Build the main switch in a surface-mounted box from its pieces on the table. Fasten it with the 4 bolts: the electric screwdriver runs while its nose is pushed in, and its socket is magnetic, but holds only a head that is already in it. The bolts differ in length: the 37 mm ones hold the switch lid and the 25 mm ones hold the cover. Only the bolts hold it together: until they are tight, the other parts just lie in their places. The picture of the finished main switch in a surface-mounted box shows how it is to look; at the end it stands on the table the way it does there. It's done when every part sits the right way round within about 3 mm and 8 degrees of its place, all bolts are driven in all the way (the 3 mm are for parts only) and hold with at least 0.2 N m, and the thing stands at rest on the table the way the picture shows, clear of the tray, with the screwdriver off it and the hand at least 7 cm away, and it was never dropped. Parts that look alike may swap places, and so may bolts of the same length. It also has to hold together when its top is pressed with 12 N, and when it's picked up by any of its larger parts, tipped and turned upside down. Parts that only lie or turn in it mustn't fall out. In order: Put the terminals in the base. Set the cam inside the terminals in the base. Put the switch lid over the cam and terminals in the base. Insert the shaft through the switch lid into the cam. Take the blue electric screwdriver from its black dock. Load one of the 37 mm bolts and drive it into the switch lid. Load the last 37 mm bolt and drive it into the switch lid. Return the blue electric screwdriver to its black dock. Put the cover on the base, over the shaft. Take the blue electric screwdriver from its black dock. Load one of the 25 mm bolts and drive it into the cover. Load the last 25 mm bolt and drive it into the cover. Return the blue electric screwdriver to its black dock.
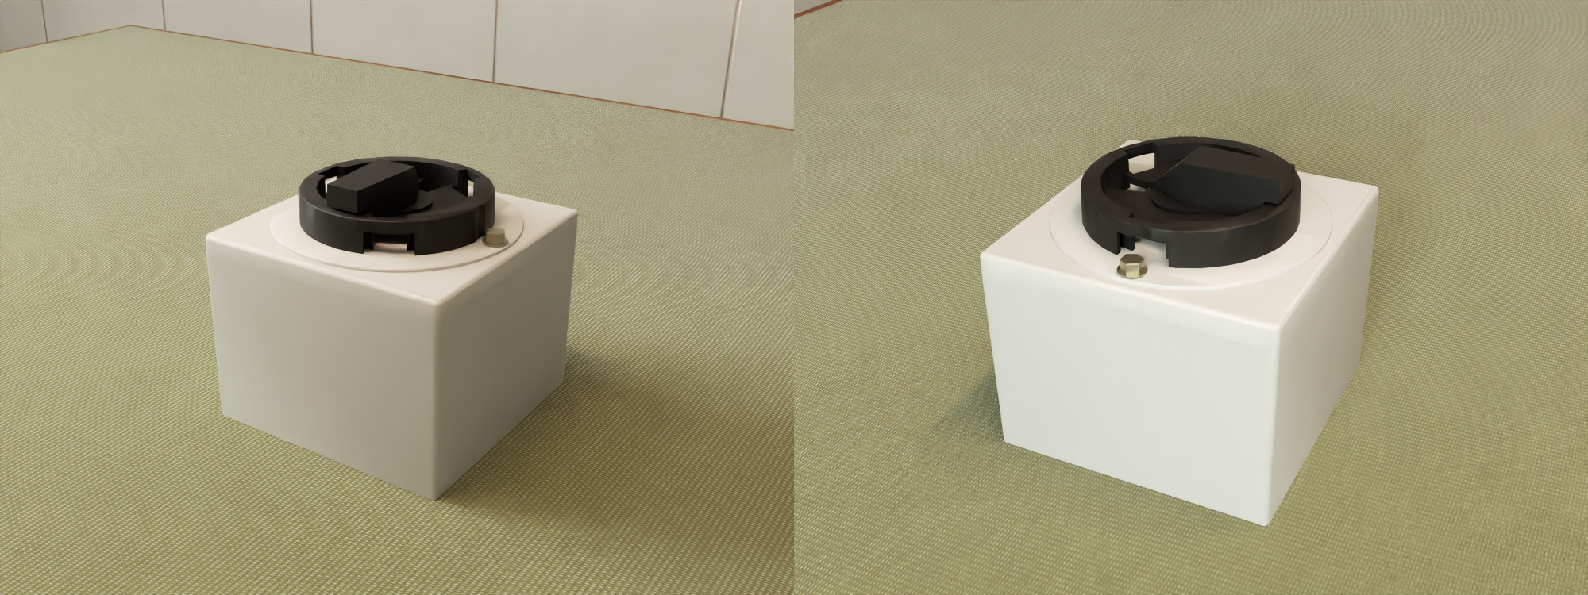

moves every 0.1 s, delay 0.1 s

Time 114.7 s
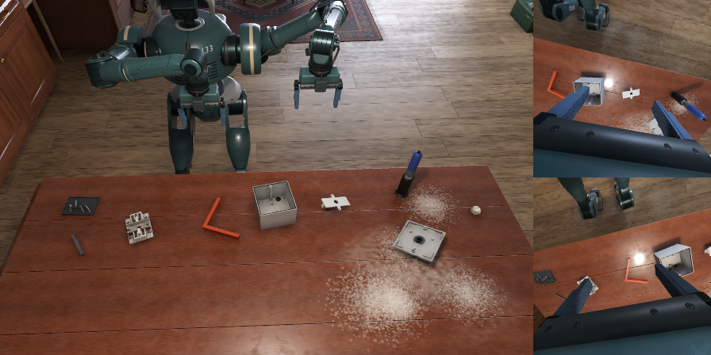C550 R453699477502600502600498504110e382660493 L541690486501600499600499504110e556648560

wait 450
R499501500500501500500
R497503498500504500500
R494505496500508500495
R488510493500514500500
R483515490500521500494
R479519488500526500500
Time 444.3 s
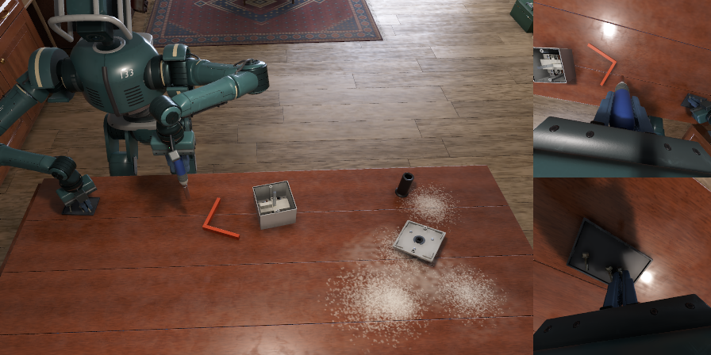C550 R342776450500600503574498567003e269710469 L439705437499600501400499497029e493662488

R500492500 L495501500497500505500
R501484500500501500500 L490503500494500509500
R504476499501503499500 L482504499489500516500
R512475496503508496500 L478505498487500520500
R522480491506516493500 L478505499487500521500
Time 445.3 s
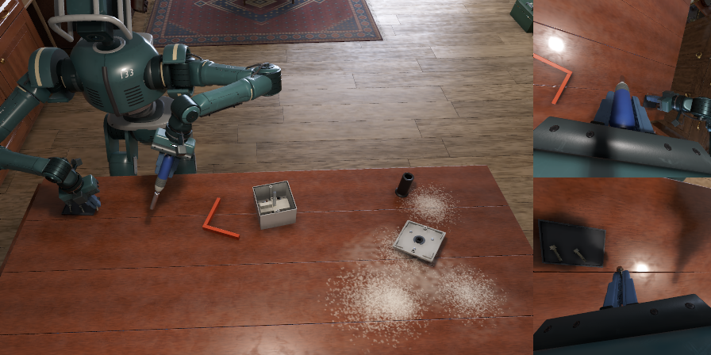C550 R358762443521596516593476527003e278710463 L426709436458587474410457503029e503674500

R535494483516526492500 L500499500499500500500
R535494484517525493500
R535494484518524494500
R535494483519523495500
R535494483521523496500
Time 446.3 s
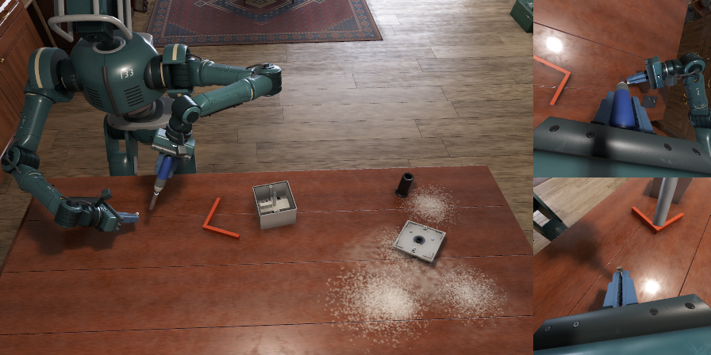C550 R398755426563566541566483426003e310718454 L426709435458587473410457504029e503674500

R523484496511508500500
R516483501506504500500
R509486502
R503491502
R501496502
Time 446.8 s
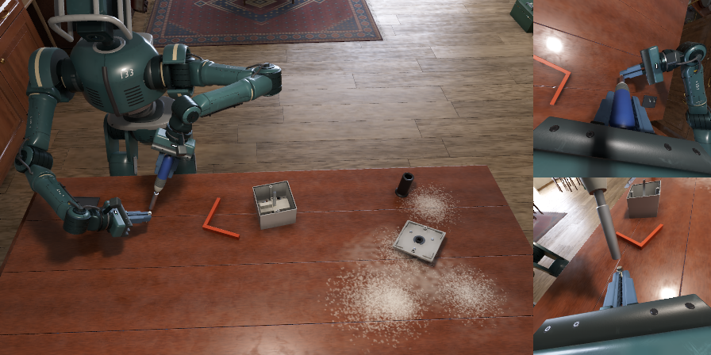C550 R409747424570556544554499416003e320715453 L426709435458587473410457504029e503674500

hold
R500500500
hold
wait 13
R501498500
R502496501
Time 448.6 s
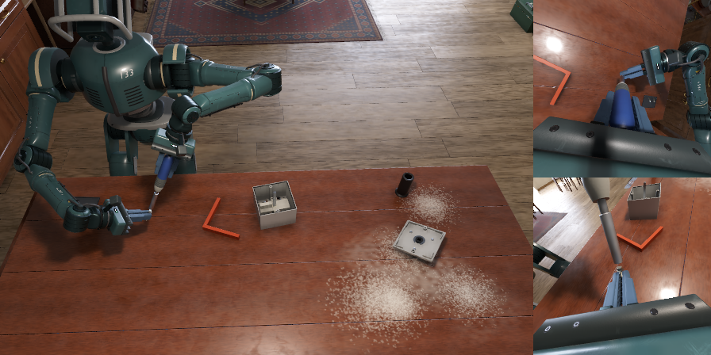C550 R410746424570556544554499416003e320715453 L426709435458587473410457504029e503674500

R502494501
R502494501
R502495501
R503495501
R503495501
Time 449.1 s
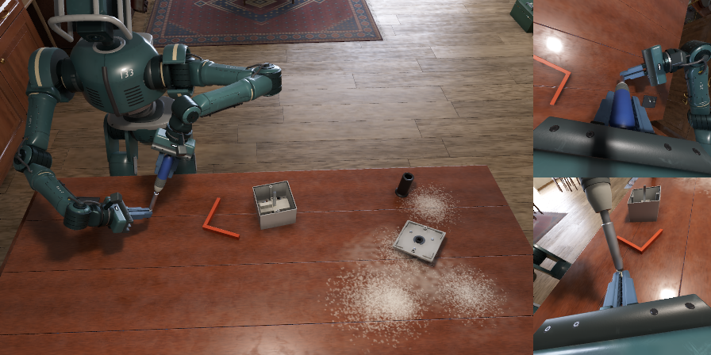C550 R411744424570557544554499416003e320714452 L426708435458587473410457504029e503674500

R503494502
R503493502
R504492502
R504492503
R504491503
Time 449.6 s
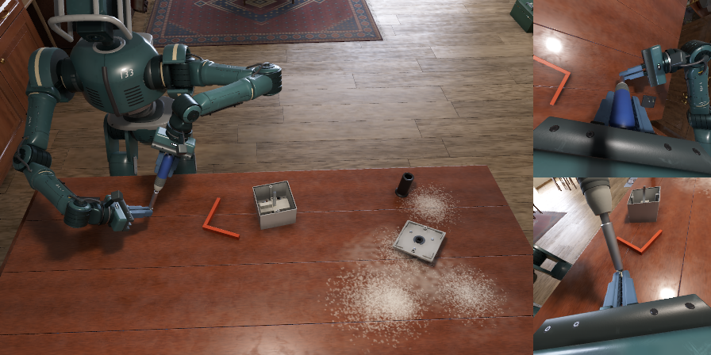C550 R411742425569558543553499415004e320713452 L426708436457586473410457504029e503674501

hold
R503495502
L498503500
hold
R502498501
R501499501
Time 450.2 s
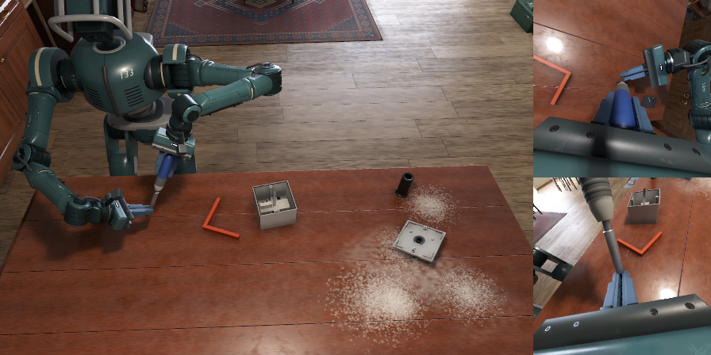C550 R412741425570557543553499415003e320712452 L426708436458587473410457503029e503674501

R500500501
R500501500
hold
hold
hold
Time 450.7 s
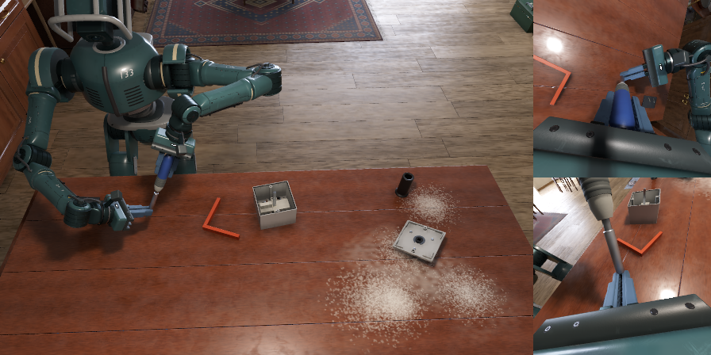C550 R411742425570556544554499416003e320713452 L426708435458587473410457503029e503674501

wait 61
R501500500500500500514
R501500500500500500510
hold
hold
R498498500
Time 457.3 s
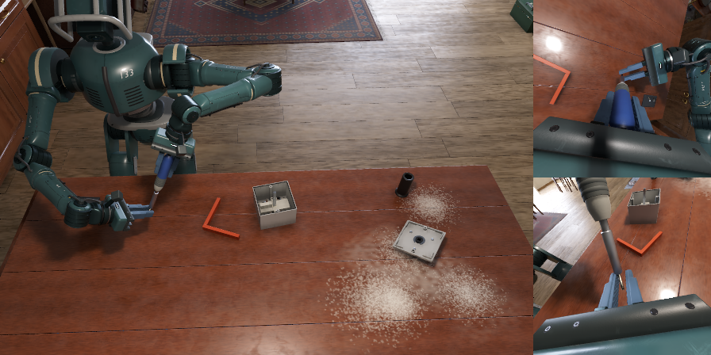C550 R412742425570556544554499416013e321713452 L425708436458587474410457504029e503674500

R495495498
R490490495 L500498499
R486485491 L501496500
R487484491 L501492501
R493488496 L500484500
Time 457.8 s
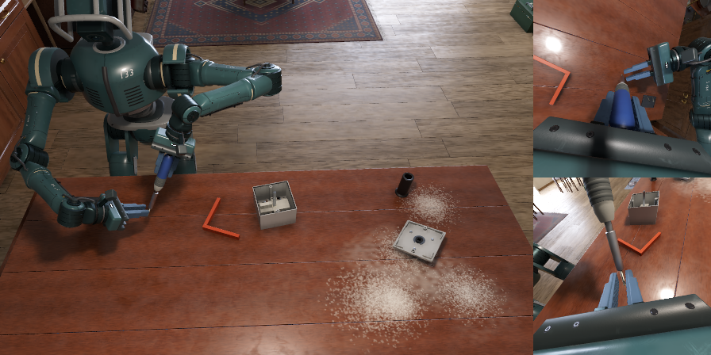C550 R408738422570556544554499416013e319711451 L426708436458587473410457504029e503674500

R498492499 L500483500
L500487500
L500493500
R500500500
hold
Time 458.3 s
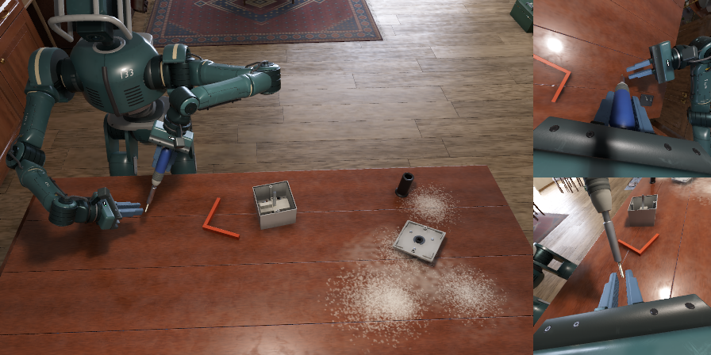C550 R406734421570556544554499416013e318709451 L425701436458587473410457504029e502672500

hold
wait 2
B500501500
B500504500
B500508500
L501499501 B500513501
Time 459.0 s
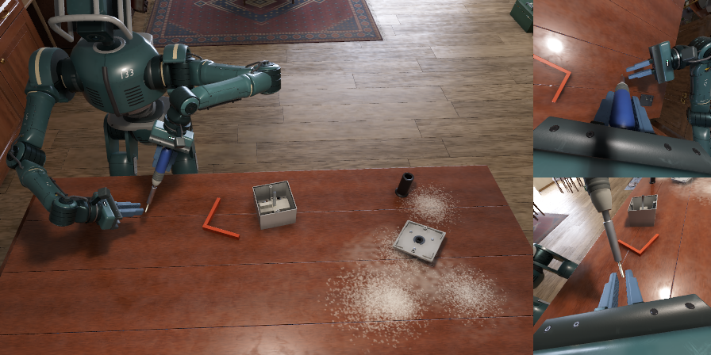C550 R407734421570556544554499416013e318709451 L426701435458587473410457504029e503672500

B499516501
B499519500
B500522500
B500525501
B499528501
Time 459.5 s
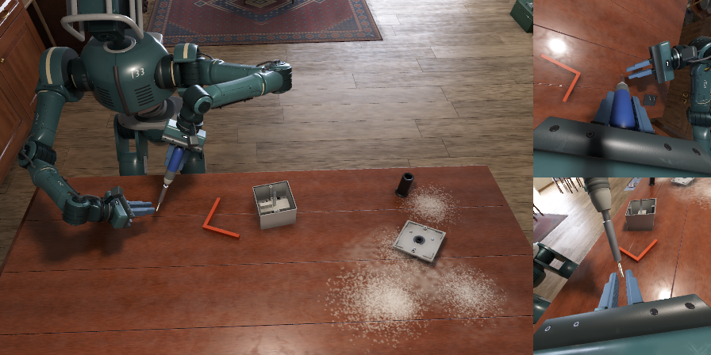C550 R416734422570556544554499416013e328709451 L435701437458587473410457503029e512672501

B499530501
B499532501
R500500500 B499534501
B500535501
B500536502
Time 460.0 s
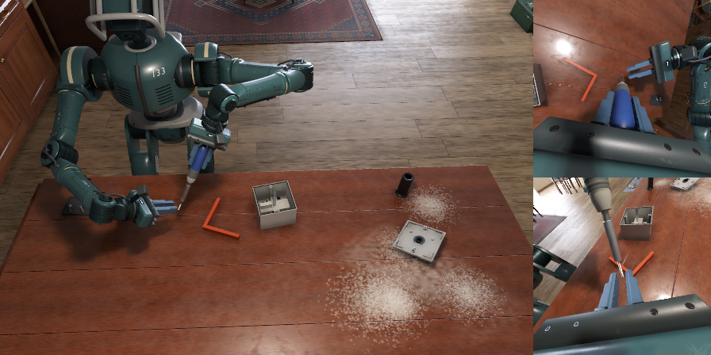C550 R434734423570556544554499416013e345709452 L453701438458587473410457503029e529672502

B499538502
B499538501
B499538501
B499538501
B499537501
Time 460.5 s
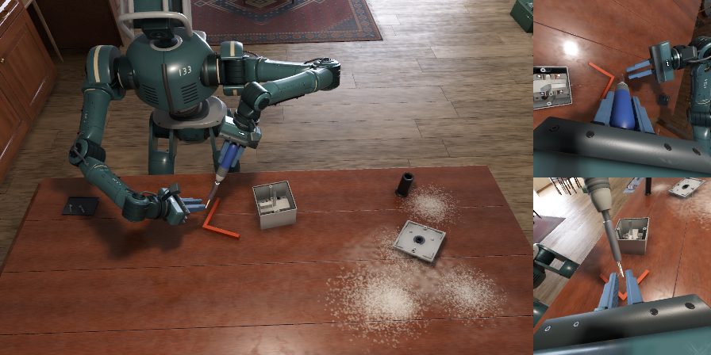C550 R455734425569556545555499416013e366709453 L474701440458587473410457503029e550672504

B499536501
B499534501
B499533501
B500532501
B500529501
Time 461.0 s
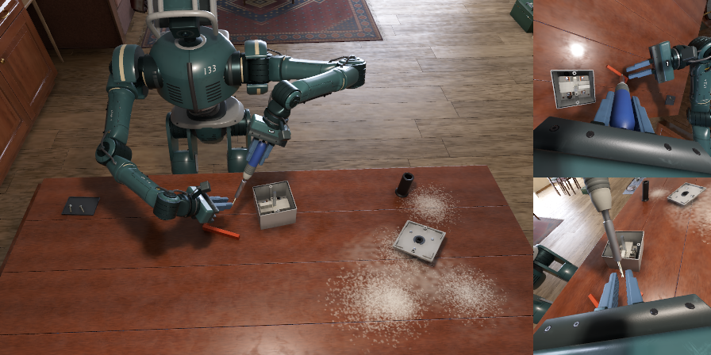C550 R475734427569556545555499416013e386709455 L494701441458587473410457502029e570672507

B499525501
B499523501
B500520501
B500517501
B500514501
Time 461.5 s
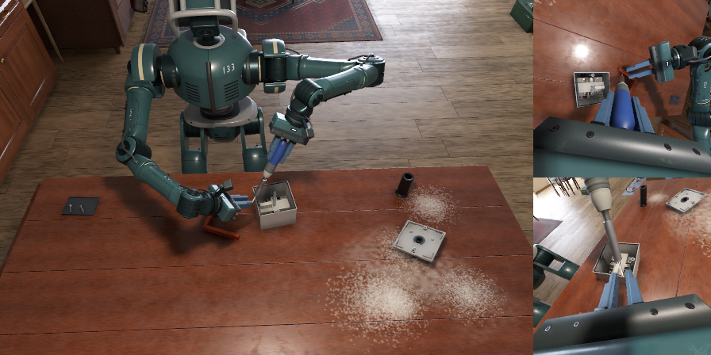C550 R489734428569556545555499417013e400709456 L509701443458587472410457502029e584672508

B499510500
L500499500 B500506500
hold
hold
hold
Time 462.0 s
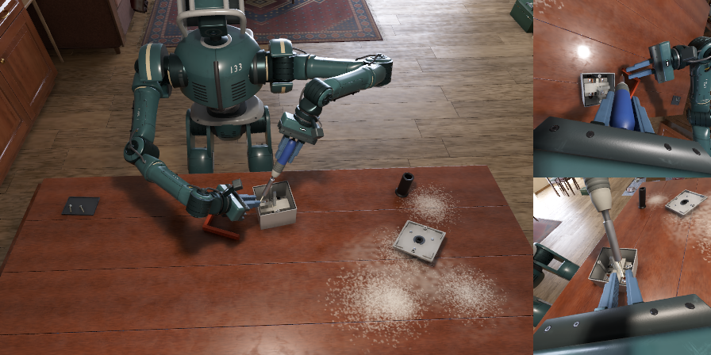C550 R494734428569556545555499417013e405709456 L513701443458587472410457502029e589672509

hold
hold
hold
hold
hold
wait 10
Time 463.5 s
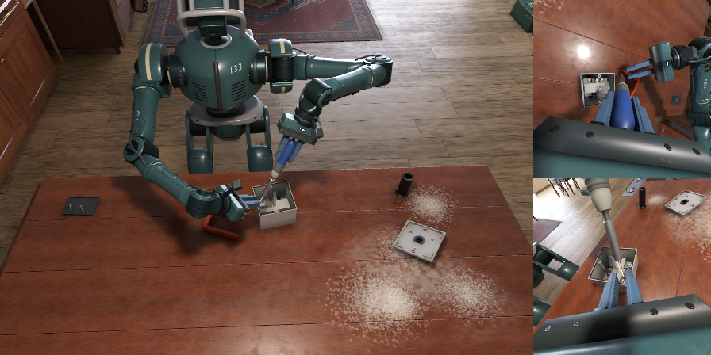C550 R494734428569556545555499417013e405709456 L513701443458587472410457502029e589672509

hold
hold
hold
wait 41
R500500500500500500503
R502502500500502500500 L499499502501500498500
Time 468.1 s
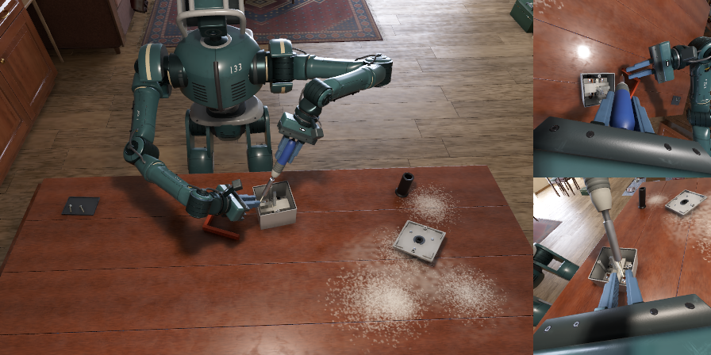C550 R494734428569556545555499417013e405709456 L513701443458587472410457502029e589672509

R504504501500505500495 L497499505503500495500
R507509501500511500500 L493499511507500490500
R511513501500516500492 L490499516510500486500
R514518501500519500500 L488498520512500481500
R514522502500520499500 L487498523514500478500
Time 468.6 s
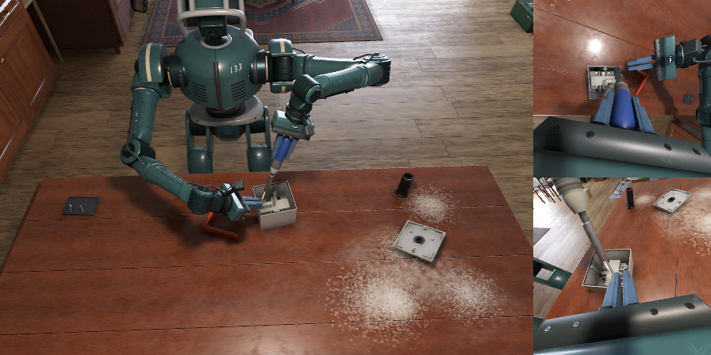C550 R498738428575557534542499409005e401713457 L511701447471594482404471498029e584666502

R510523502500515498500 L489506519512500482500
R506523501500508499500 L492515513508500488500
R503518500500503500500 L497523507504500494500
R501512501500501500505 L499527503e499506495
R500506500500500500505 L499528501
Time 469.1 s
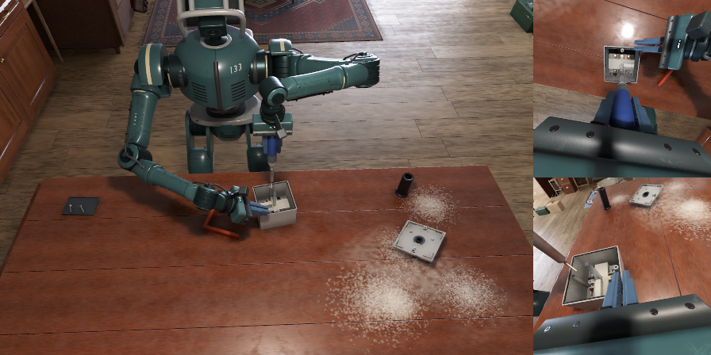C550 R503749429582555516520499402005e396721461 L506707456499600500400499495029e573659490

R500502500500500500504 L500527500
R500500500500500500497 L501520500
L500512500
L500505500
hold
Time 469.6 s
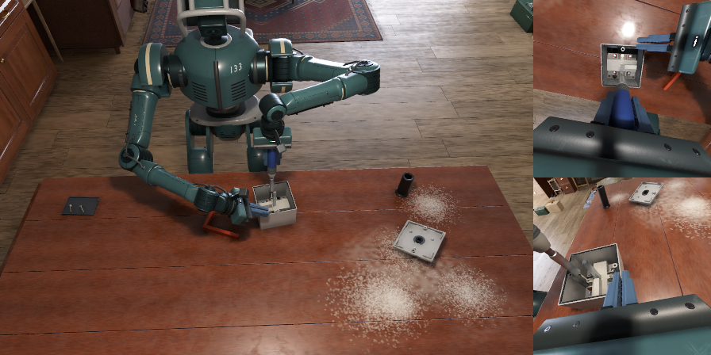C550 R503751429582555516520499402003e396722462 L506720456499600500400499495029e574664488

L500499500501500500500
hold
hold
hold
hold
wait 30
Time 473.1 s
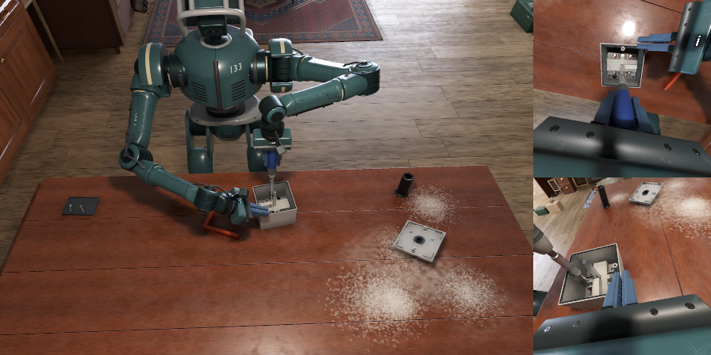C550 R503751429582555516520499402003e396722461 L506720456499600501400499495029e574664488

hold
hold
hold
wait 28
L500500500
L501502500
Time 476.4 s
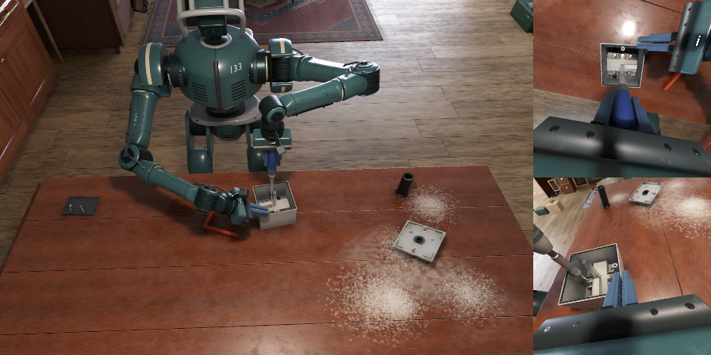C550 R503751429582555516520499402003e396722461 L506720456499600501400499495029e574664488

L501503501
L501503501
L500503500
L500503500
hold
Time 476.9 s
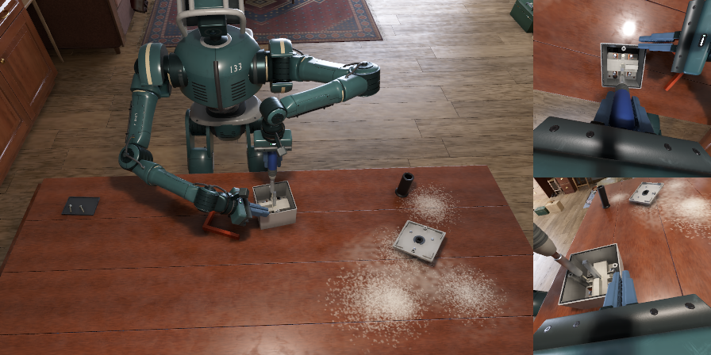C550 R503751429582555516520499402003e396722461 L506722456499600501400499495029e574665488

L500500500
hold
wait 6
L500500500
L500502500
L500504500
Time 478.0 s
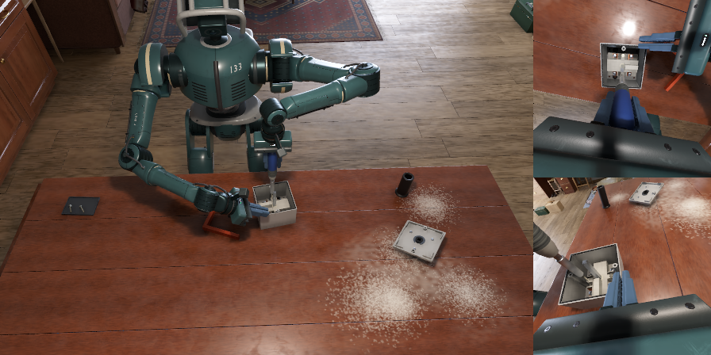C550 R503751429582555516520499402003e396722461 L506723456499600501400499495029e574665488

L500505500
L500505500
L500504500
L500504500
L500504500
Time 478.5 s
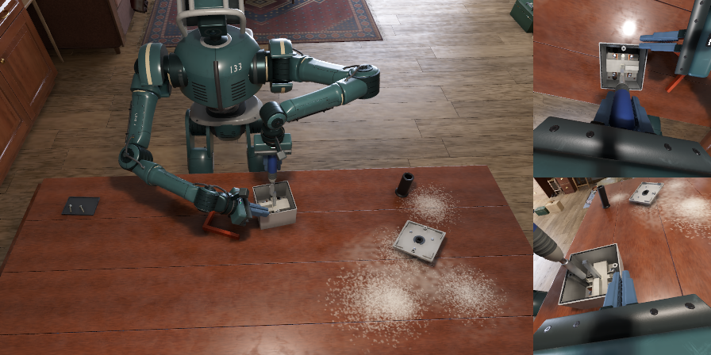C550 R503751429582555516520499402003e396722461 L506726456499600501400499495029e574667487

L500505500
L499505500
L499504500
L500503500
L500503500
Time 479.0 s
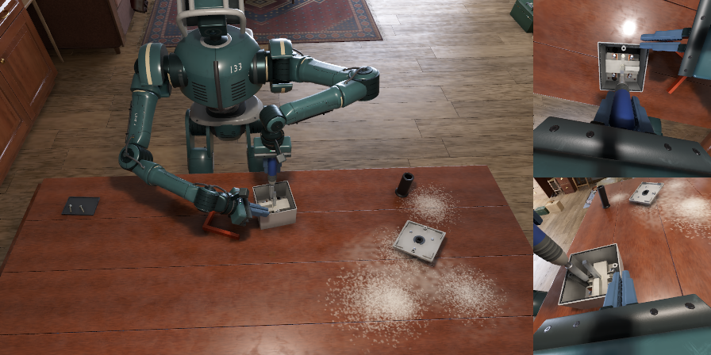C550 R503751429582555516520499402003e396722461 L506729456500600501400500495029e574668487

L500502500
L500501500
hold
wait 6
R500501500 L500501500
R500504500 L500503500
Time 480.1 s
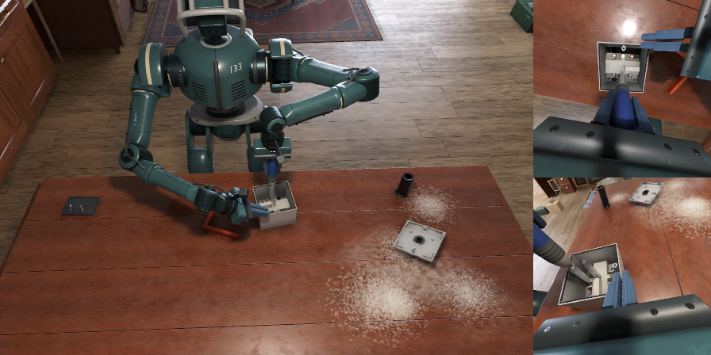C550 R503751429582555516520499402003e396722462 L506730456499600501400500495029e574668487

R500506500 L500505500e499499500
R500507500 L500507499
R500507500 L499507500
R500507499
R500509500 L500506500
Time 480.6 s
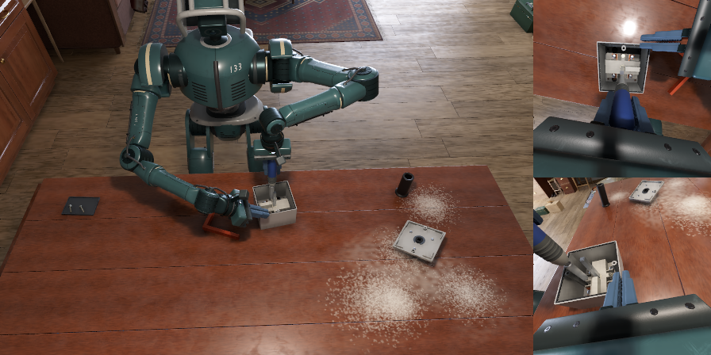C550 R503753429582555516520498402003e397723462 L506731456500600501400500495029e574668487

R499511500 L500506499500500501500
R499512500
hold
hold
hold
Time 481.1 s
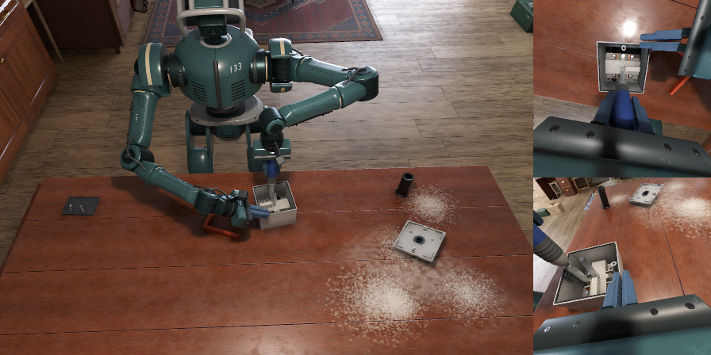C550 R503753429583553516520498402003e397724462 L506731456500600500400500495029e574668486

hold
L500505499
L500506499
hold
hold
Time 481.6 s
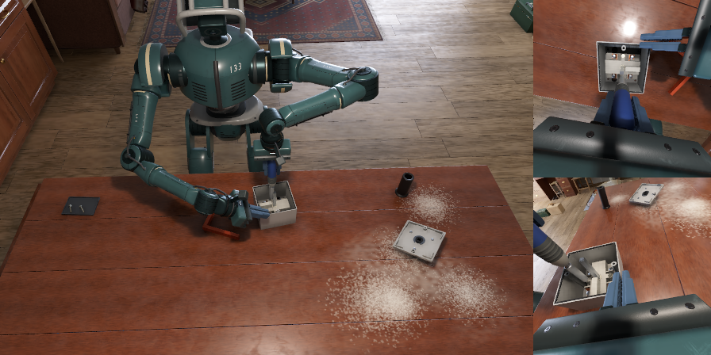C550 R503753429583553516520498402003e397724462 L506731456500600500400500495029e574668486

hold
hold
L500505499
hold
L500505499
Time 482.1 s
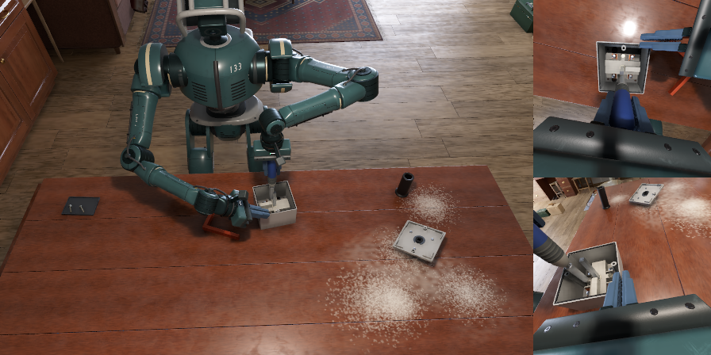C550 R503753429583553516520498402003e397724462 L506732456500600501400500495029e574668486

hold
L500505499
hold
L500505499
L501505499
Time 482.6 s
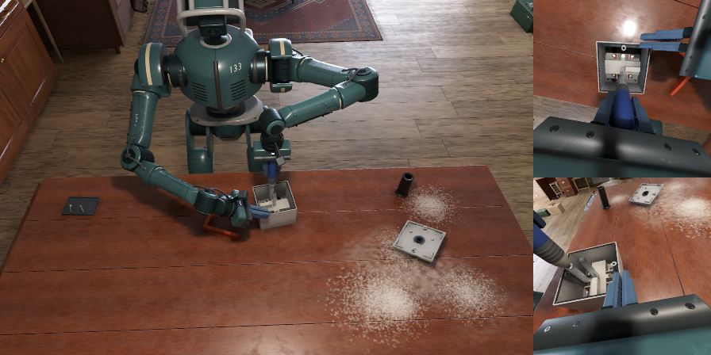C550 R503753429583553516520498402003e397724462 L506732456500600501400500495029e574668486

hold
L500505499
L500506499
hold
hold
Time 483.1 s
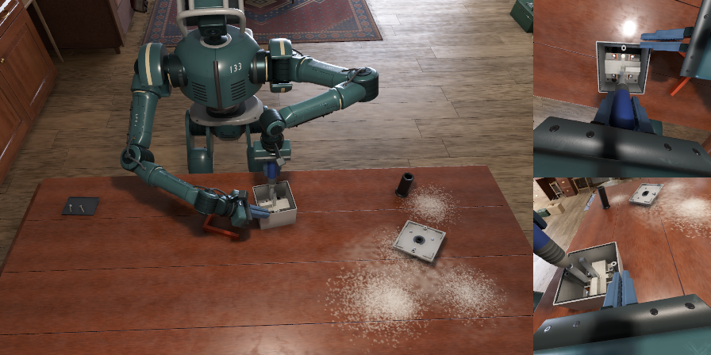C550 R503753429583553516520498402003e397724462 L506732456500600501400500495029e574669486

hold
hold
hold
hold
hold
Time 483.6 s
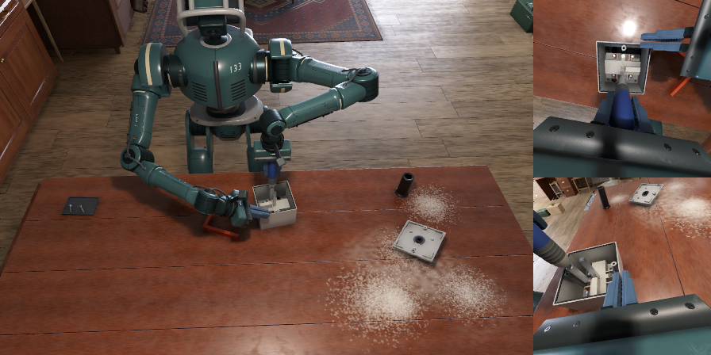C550 R503753429583553516520498402003e397724462 L506732456500600501400500495029e574669486

hold
hold
hold
hold
hold
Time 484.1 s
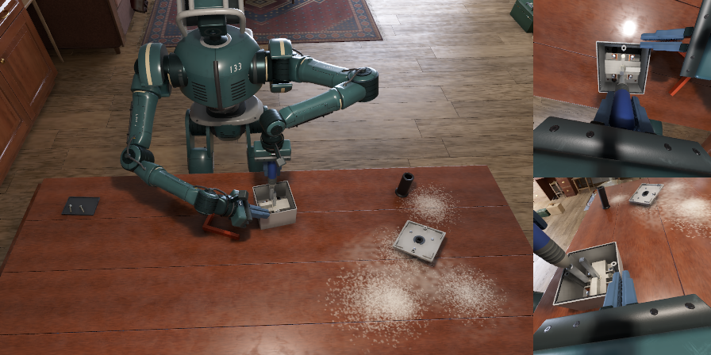C550 R503753429583553516520498402003e397724462 L506732456500600501400500495029e574669486

hold
hold
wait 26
L500503499
L500500499
L500494499
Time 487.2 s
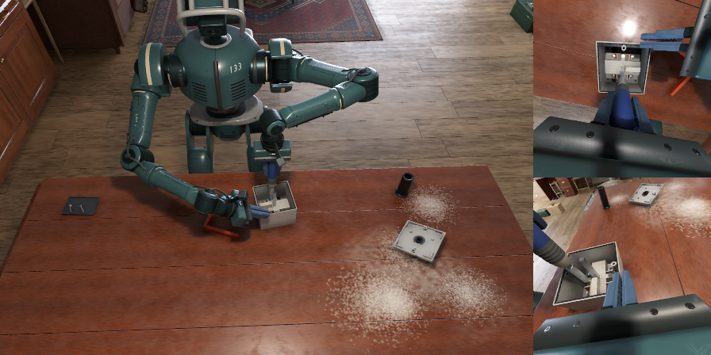C550 R503753429583553516520498402003e397724462 L506732456500600501400500495029e574669486

L500488500
L499479500
L499472499
L501467498
L502461495
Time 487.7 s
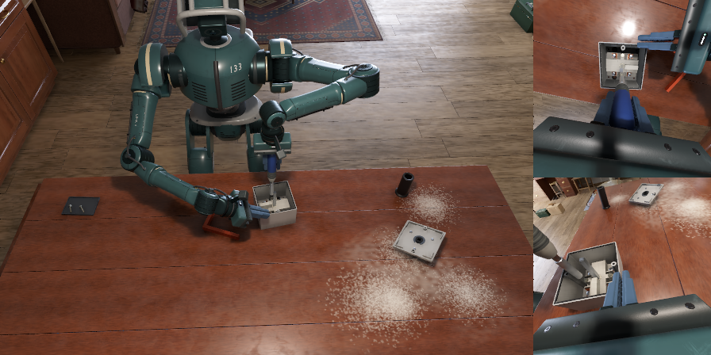C550 R503753429583553516520498402003e397724462 L505723456499600500400499495029e574665488

L503462488e495483503
L506476474
L508493464
L507509468
L505519479
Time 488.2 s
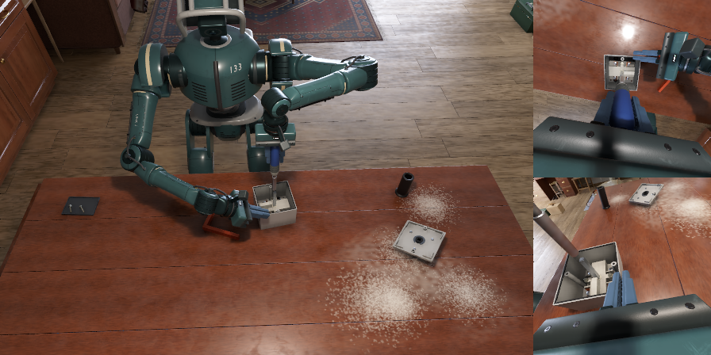C550 R503753429583553516520498402003e397724462 L508709446499600501400499495029e571660487

L502526490
L501529497
L501530499
L500526499
L500518499
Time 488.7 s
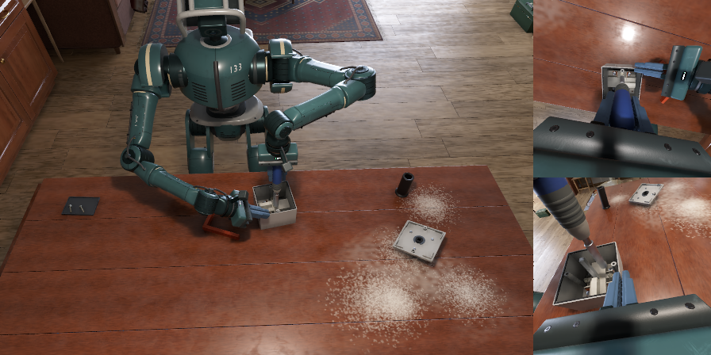C550 R503753429583553516520498402003e397724462 L509722441499600500400499495029e571666484

L500512500
hold
hold
hold
hold
hold
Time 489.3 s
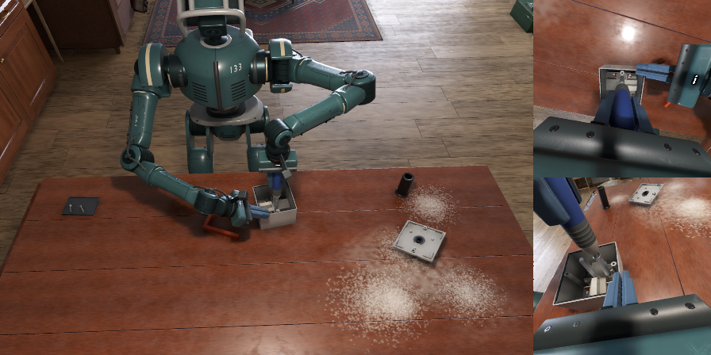C550 R503753429583553516520498402003e397724462 L509728441499600500400499495029e571669484

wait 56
L500501499
L501503499
L501505499
L501505499e500498500
L500505499
L500504499
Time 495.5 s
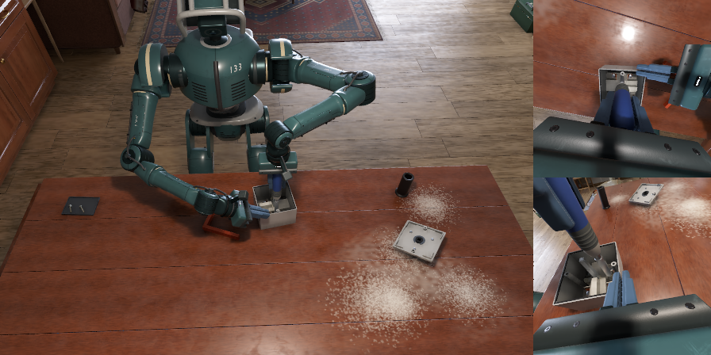C550 R503753429583553516520498402003e397724462 L510730441499600500400499495029e571669483

L500505499
L500507499
L500508499
L500508500
L500508500
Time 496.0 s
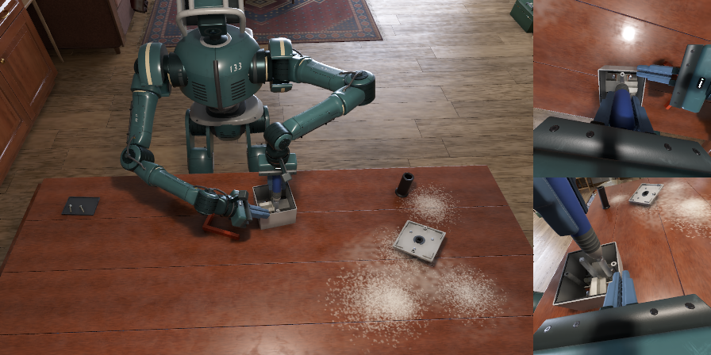C550 R503753429583553516520498402003e397723463 L509731441500600500400500495029e571669483

hold
hold
hold
hold
hold
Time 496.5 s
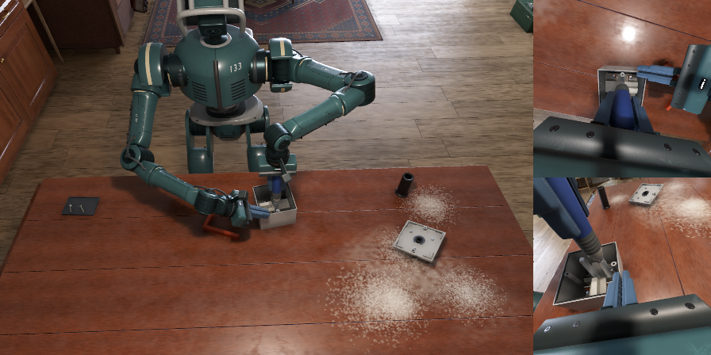C550 R503753429583553516520498402003e397723463 L509732441500600500400500495029e571670483

hold
hold
hold
hold
hold
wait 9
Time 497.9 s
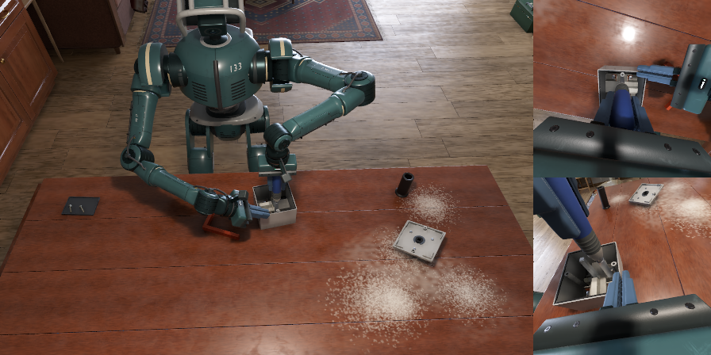C550 R503753429583553516520498402003e397723463 L509732441500600500400500495029e571670483

hold
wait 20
L500502499
L500498499
L500492500
L500485500
